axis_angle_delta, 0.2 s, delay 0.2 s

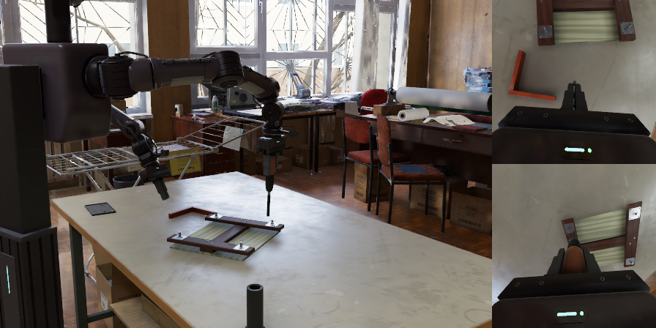R 609 -367 233, 1 5 -100, -100 -3 -1, 34. L 493 28 106, 1 -51 -86, -100 -1 0, 2. Base. Camera -931 -1360 651, 80 57 -21, 58 -81 0

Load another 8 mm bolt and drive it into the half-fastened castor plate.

right position: -3.5 7.4 0.3; rotation: 1.00 0.03 -0.03 12.3; gripper: 0.1
left position: 0.0 0.0 0.0; gripper: 0.0
base: 0.0 0.0 0.0
